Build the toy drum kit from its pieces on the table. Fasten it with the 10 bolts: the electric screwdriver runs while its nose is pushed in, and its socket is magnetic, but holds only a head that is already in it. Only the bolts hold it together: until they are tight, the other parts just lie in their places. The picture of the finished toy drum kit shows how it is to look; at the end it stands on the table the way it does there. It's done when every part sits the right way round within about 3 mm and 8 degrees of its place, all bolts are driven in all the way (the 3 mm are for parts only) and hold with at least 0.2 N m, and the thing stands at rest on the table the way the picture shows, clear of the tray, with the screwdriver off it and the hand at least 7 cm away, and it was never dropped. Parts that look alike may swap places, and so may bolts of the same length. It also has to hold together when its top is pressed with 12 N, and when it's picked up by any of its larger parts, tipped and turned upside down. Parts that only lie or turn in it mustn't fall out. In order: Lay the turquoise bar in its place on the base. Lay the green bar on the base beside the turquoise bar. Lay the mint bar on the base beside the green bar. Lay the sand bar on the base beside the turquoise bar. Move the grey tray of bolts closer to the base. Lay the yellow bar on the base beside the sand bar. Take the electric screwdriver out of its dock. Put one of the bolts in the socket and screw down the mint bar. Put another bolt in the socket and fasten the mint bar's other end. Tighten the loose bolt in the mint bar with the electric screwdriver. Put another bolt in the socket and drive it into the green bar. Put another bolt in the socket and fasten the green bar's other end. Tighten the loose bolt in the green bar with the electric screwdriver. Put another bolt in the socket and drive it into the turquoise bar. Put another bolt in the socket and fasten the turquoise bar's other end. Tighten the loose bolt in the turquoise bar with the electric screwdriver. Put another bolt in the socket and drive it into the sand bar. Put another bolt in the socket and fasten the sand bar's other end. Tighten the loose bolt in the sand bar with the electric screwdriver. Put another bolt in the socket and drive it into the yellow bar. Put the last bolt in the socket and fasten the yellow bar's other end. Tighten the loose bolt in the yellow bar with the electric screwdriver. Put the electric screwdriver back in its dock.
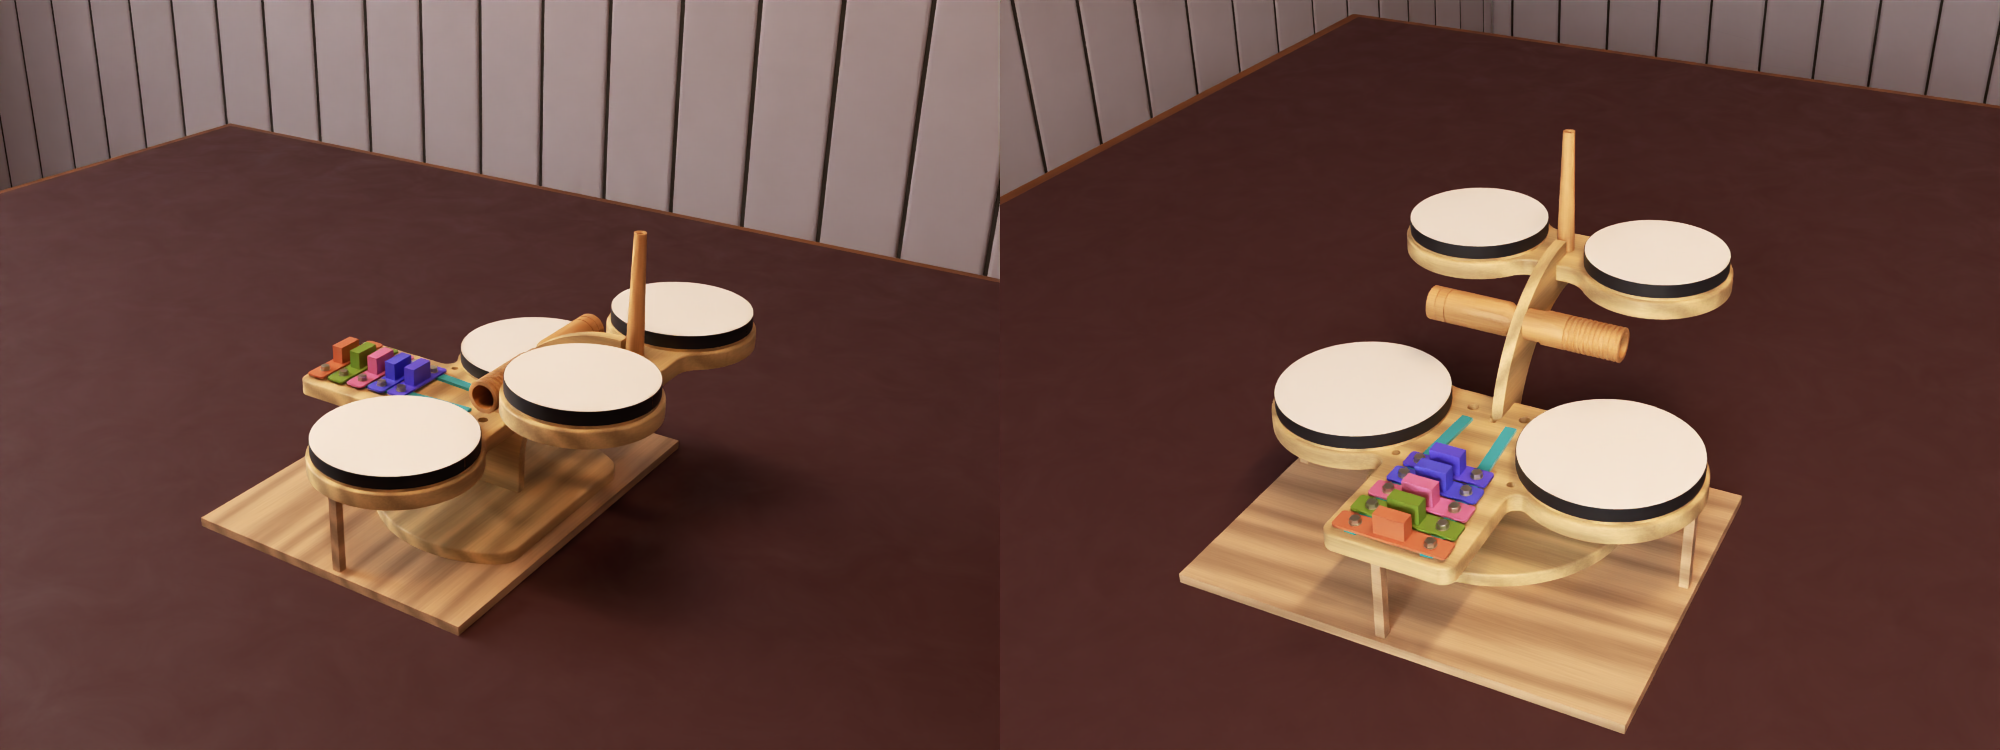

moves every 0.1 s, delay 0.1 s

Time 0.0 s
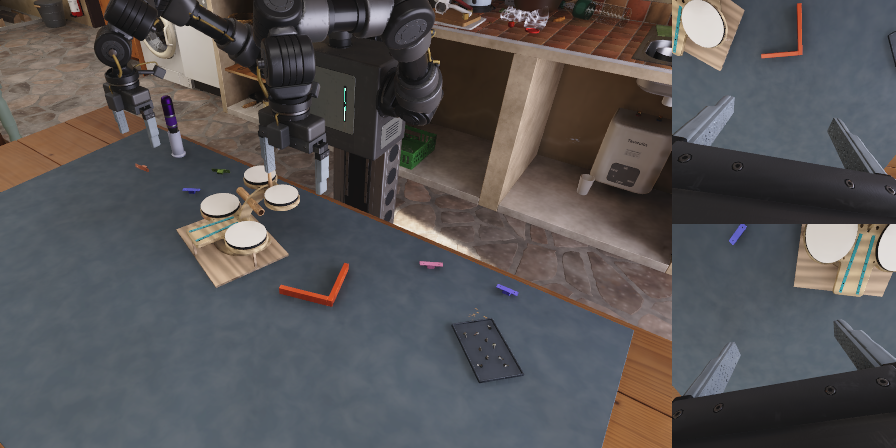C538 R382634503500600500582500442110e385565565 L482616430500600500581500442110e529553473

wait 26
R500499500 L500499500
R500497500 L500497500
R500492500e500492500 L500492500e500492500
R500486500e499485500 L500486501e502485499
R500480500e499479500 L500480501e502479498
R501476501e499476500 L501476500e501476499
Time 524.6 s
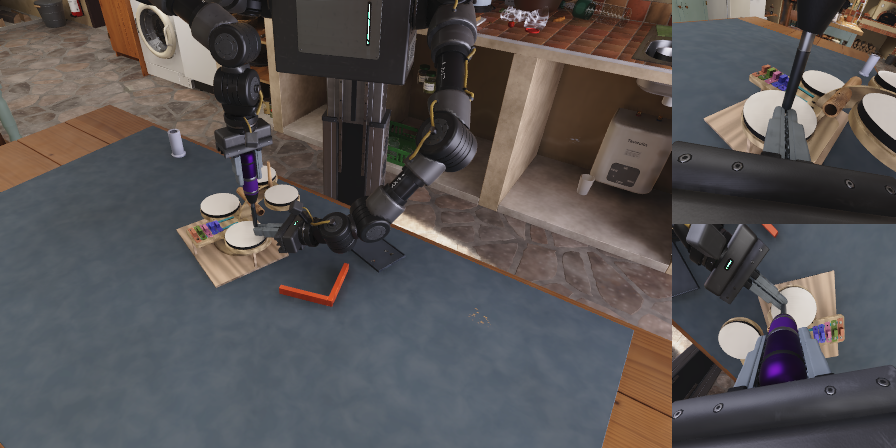C538 R451644473500600500419500442035e407543502 L451680473408523532533500594002e558617470

hold
R500497501
R499492501
R496488501
R490490502
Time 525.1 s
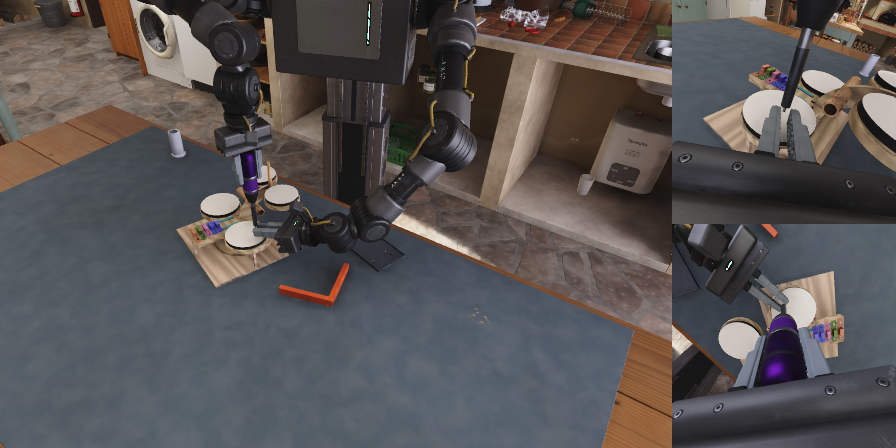C538 R451643473500600499419500442035e406541503 L451680473408523533533500594010e558617470

R482494504 L500500500
R472498505501500500500 L500502500
R465500506 L499504500
R463502506e474499516 L499504500
R465502506 L500504500
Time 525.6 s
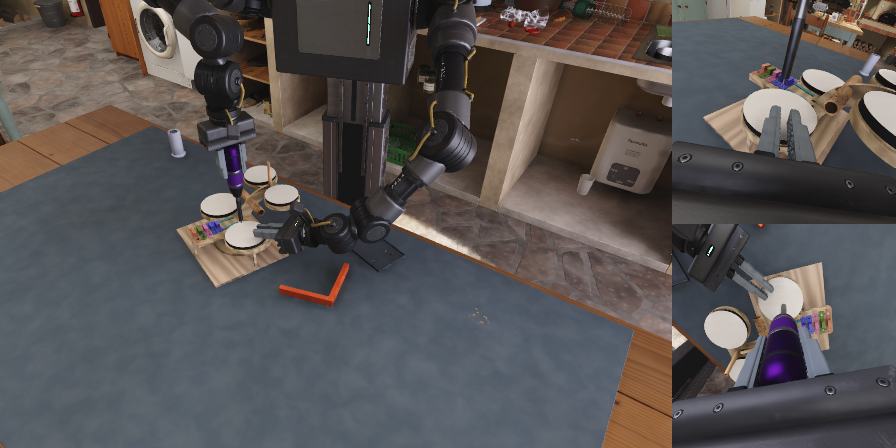C538 R439641475500600500419500442035e396540509 L451681473408523533533500594010e558618471

R469504506 L501504500
R474506505 L501504500
R476510505 L500504500
R478510504 L500503500
R480509503e484512508
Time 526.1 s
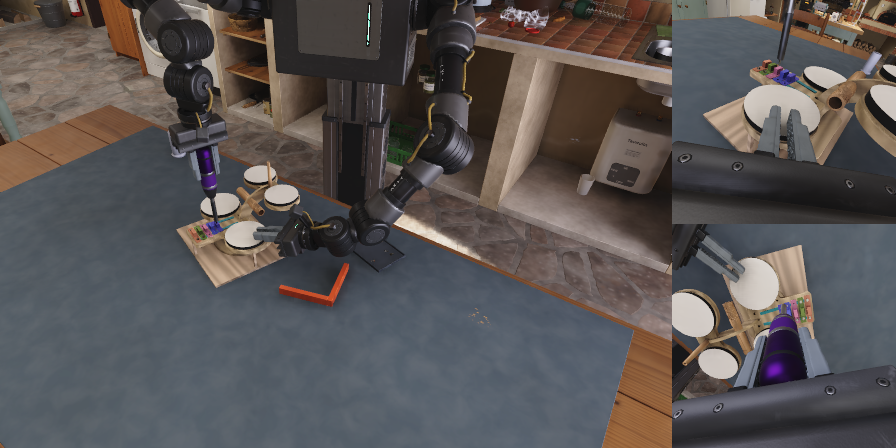C538 R424645478500600500419500442035e386543515 L451682473408523532533500594010e557620471

R485507502 L501503501
R492503501
hold
hold
hold
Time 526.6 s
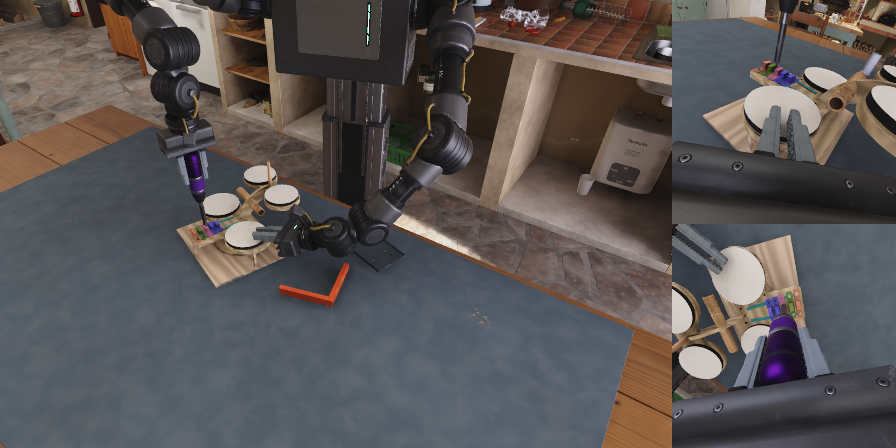C538 R419648479500600500419500442035e383546516 L451682473408522532533500594010e557620472

hold
hold
R500499500
hold
hold
hold
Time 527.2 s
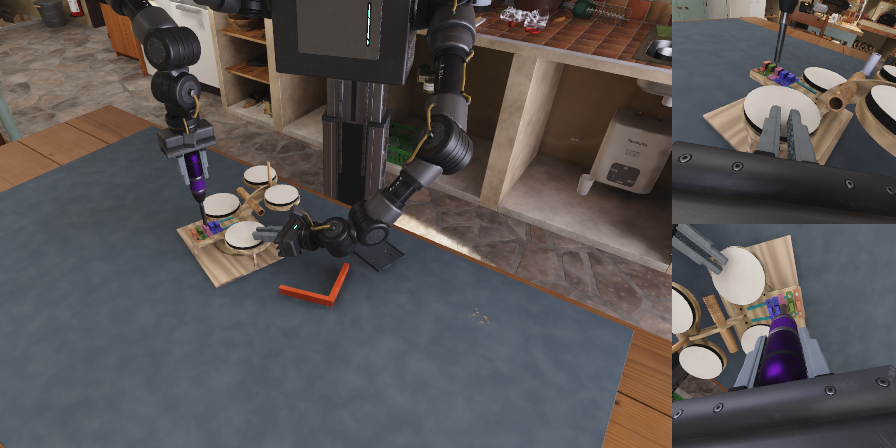C538 R419648479500600500419500442035e383546516 L451682473408522532533500594010e557620472

hold
hold
R503502498
R506506495
R506508495
R504507497
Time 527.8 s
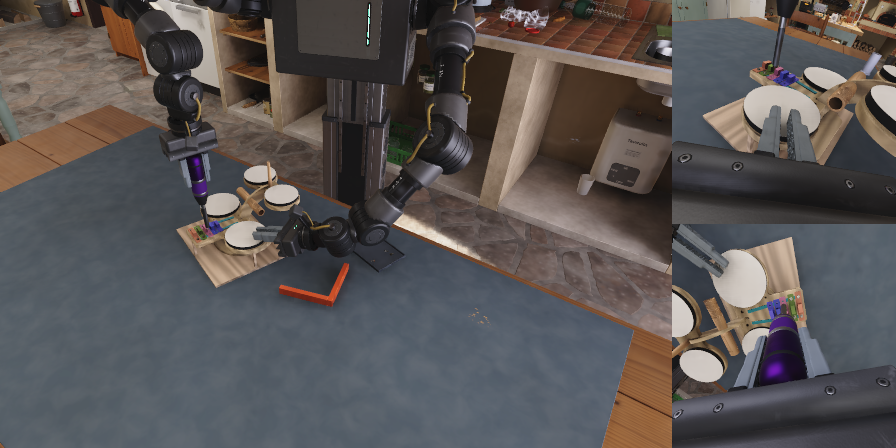C538 R421649477500600500419500442035e384547515 L451682473408522532533500594010e557620472

R501505499
R500503500
R499501500
R500501500
hold
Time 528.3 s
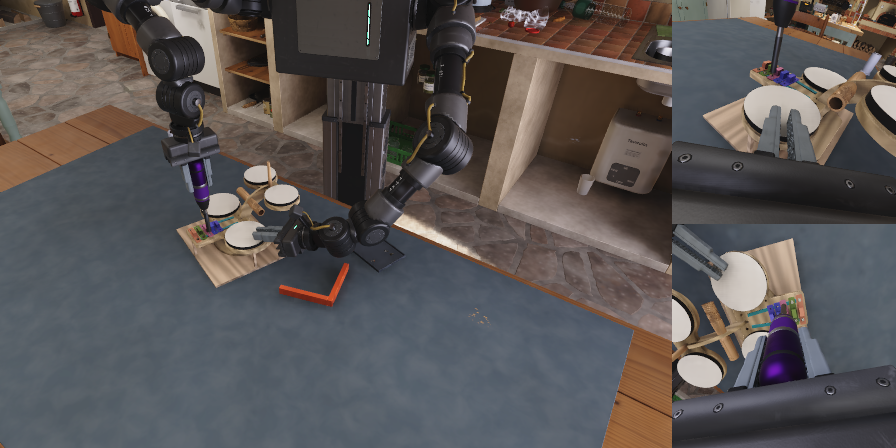C538 R421652477500600500419500442035e385549514 L451682473408522532533500594010e557620472

hold
R500499500
hold
hold
hold
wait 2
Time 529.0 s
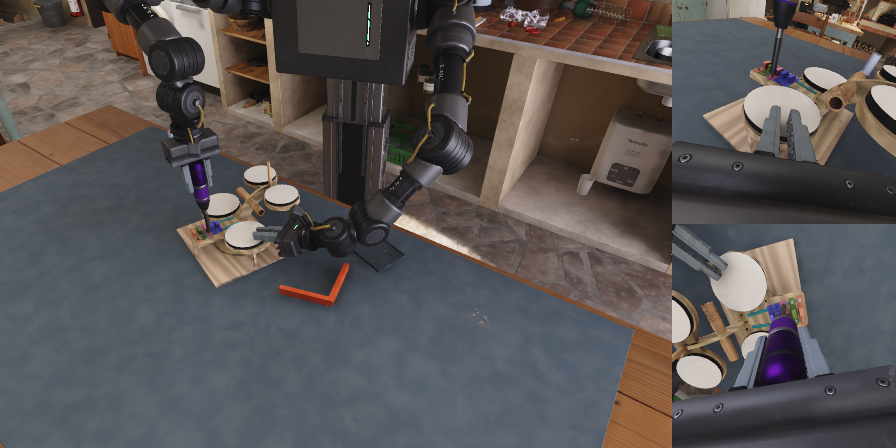C538 R421652477500600500419500442035e384550514 L451682473408522532533500594010e557620472

R499499499
hold
R499499499
hold
R499500500
R500501500
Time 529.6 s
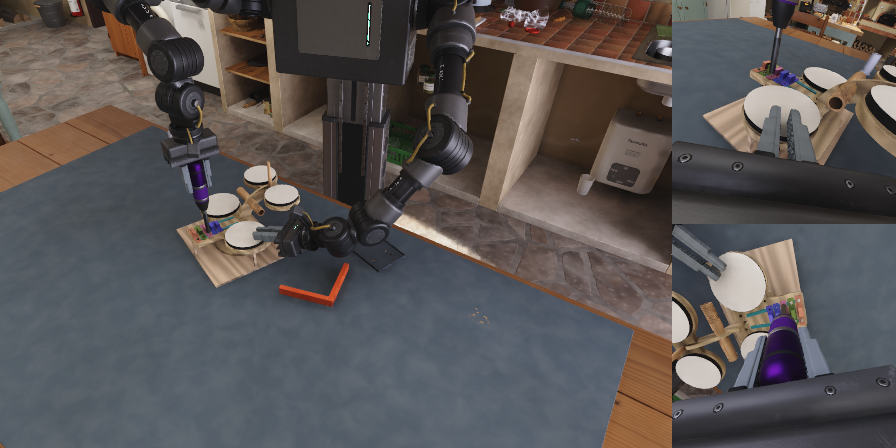C538 R421652477500600500419500442035e384550514 L451682473408522532533500594010e557620472

R500502500
hold
R500500499
hold
hold
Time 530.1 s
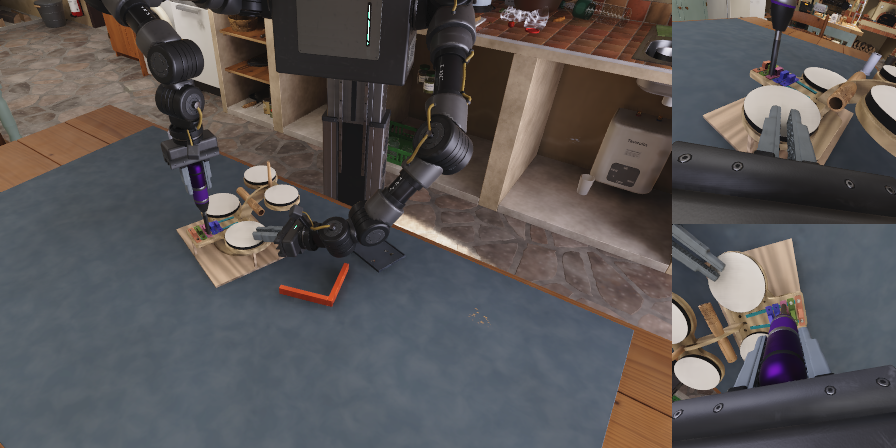C538 R421653477500600500419500442035e384550513 L451682473408522532533500594010e557620472

hold
R500499500499500500500
hold
hold
R500500500
hold
R500501500
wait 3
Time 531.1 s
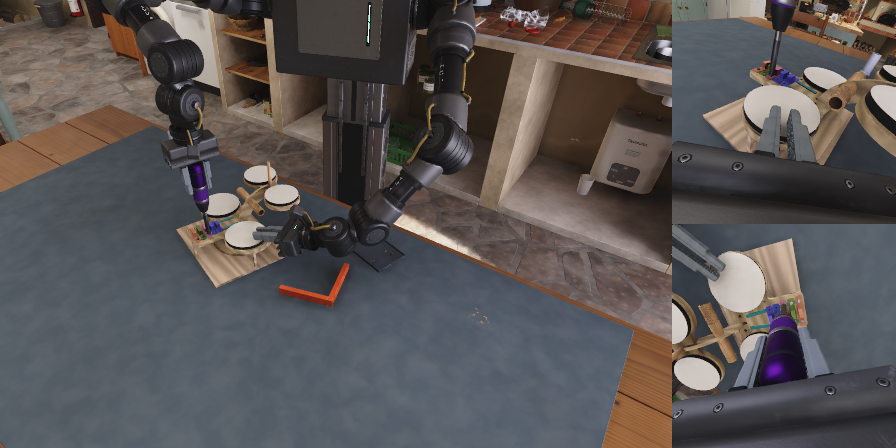C538 R421653477500600500419500442035e384550514 L451682473408522532533500594010e557620472

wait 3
R500501499
R500503499
R500505500
R500506500
R500506500
hold
hold
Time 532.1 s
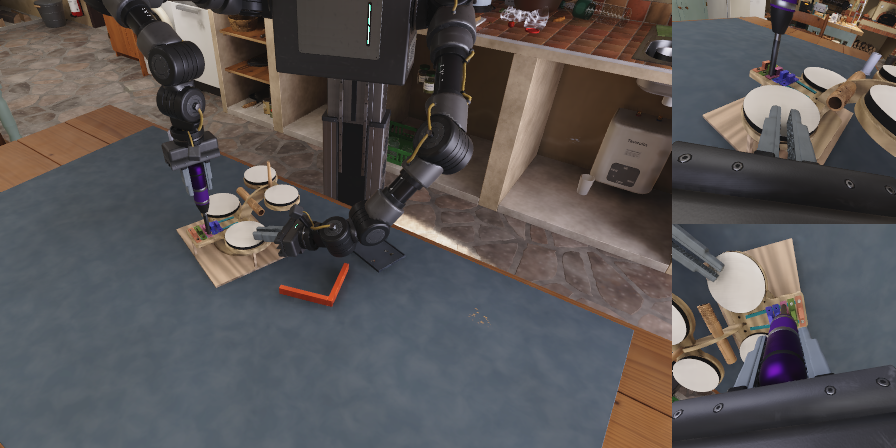C538 R421654477500600500419500442035e384551513 L451682473408522532533500594010e557620472

hold
hold
hold
hold
hold
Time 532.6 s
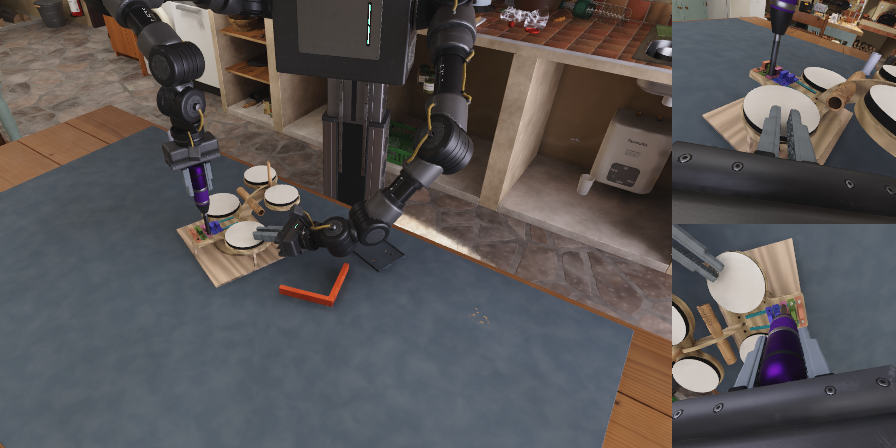C538 R421654477500600500419500442035e384551513 L451682473408522532533500594010e557620472

hold
hold
hold
hold
hold
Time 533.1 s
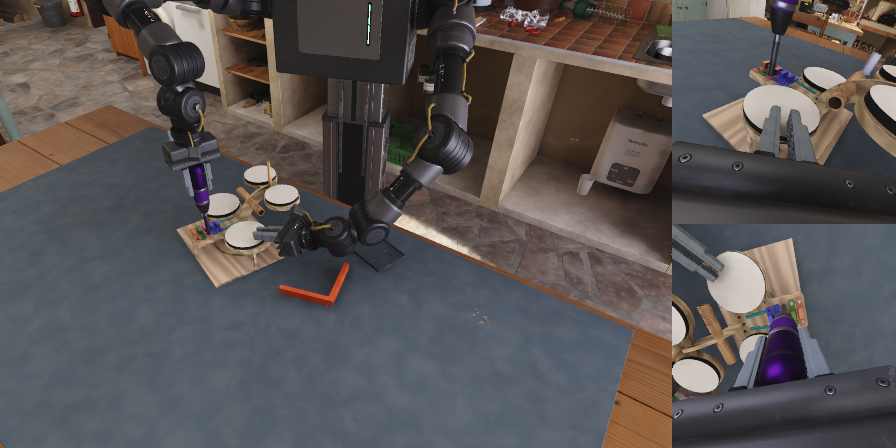C538 R421654477500600500419500442035e384551513 L451682473408522532533500594010e557620472

hold
hold
hold
hold
hold
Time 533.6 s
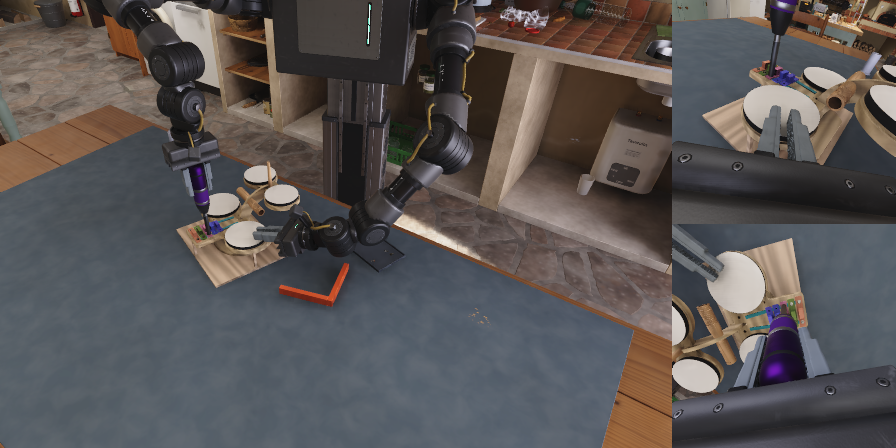C538 R421655477500600500419500442035e384551513 L451682473408522532533500594010e557620472

hold
hold
hold
hold
hold
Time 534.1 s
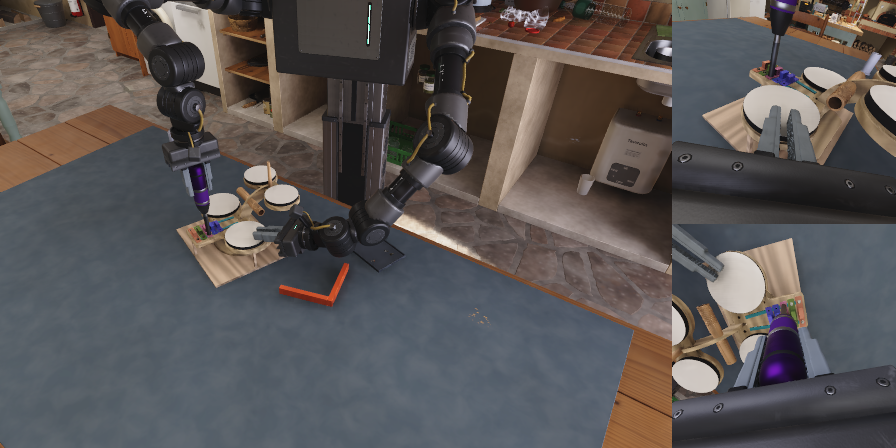C538 R421655477500600500419500442034e384551513 L451682473408522532533500594010e557620472

hold
hold
hold
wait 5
R500500499
R500496499
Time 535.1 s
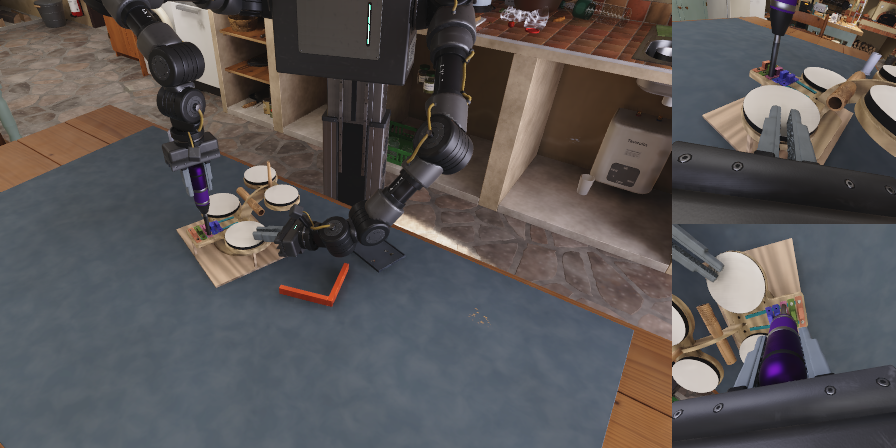C538 R421654477500600500419500442035e384551513 L451682473408522532533500594010e557620472

R499492501
R498486503
R493485510
R488491518
R486500520
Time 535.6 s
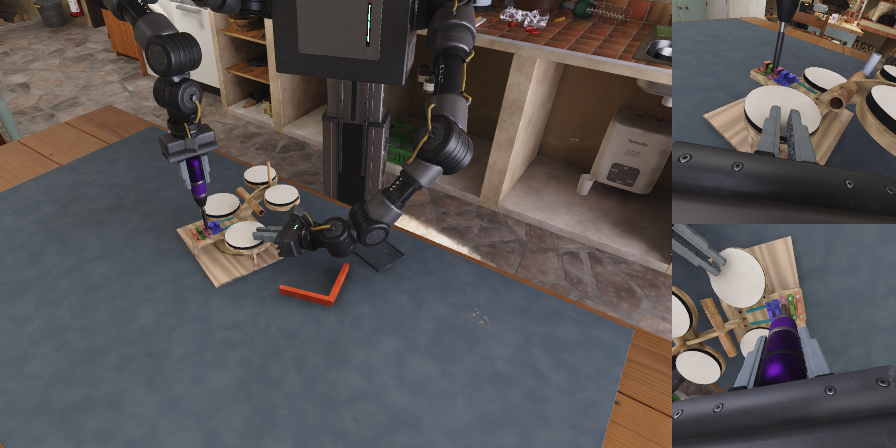C538 R419650479500600499419500442035e382548516 L451682473408522532533500594010e557620472

R488504515
R493505507
R498505502
R501504501
R501503501
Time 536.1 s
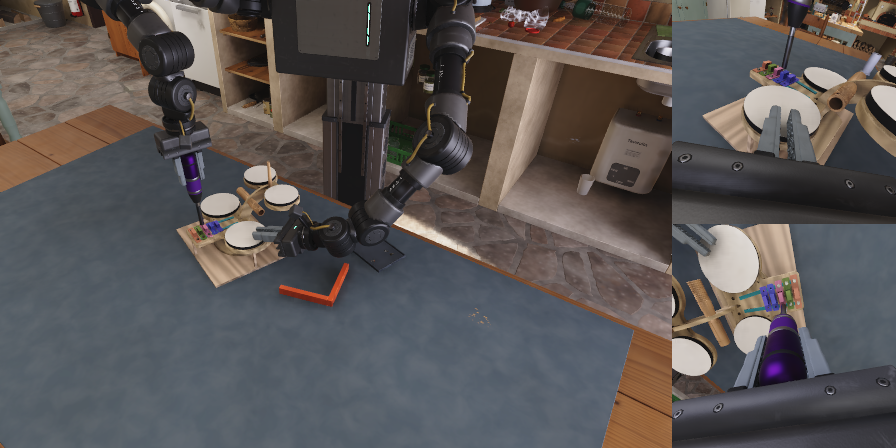C538 R415652485500600500419500442035e377550520 L451682473408522532533500594010e557620472

hold
hold
hold
R500499499
hold
